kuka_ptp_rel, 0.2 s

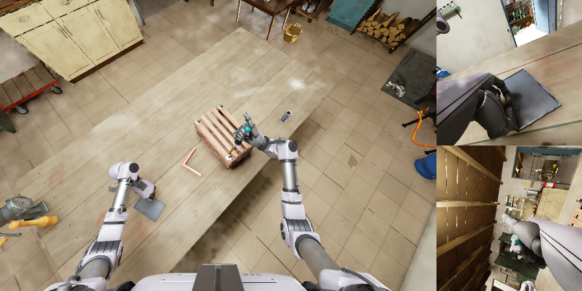R joints 8 10 95 122 -70 23, 460 -68 365, -37 78 50, 91 41 3, 0, tips 68 94 80, 21 32 67, 5 29 60, -10 27 57, -27 39 70. L joints -4 26 88 53 -112 -114, 246 386 19, -17 11 -98, 52 85 0, 1, tips 16 -35 108, 22 -58 109, 5 -43 74, -11 -40 66, -27 -37 59. Torso joints 702. Base. Head 0 69. Camera 216 0 869, 36 0 -93, 0 -100 0

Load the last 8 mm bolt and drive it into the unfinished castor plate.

R: GRIP(0.4)
L: PTP_REL {A1 0.25, A2 -0.89, A3 -0.75, A4 -2.35, A5 -0.99, A6 -3.29}
L: GRIP(1.2)
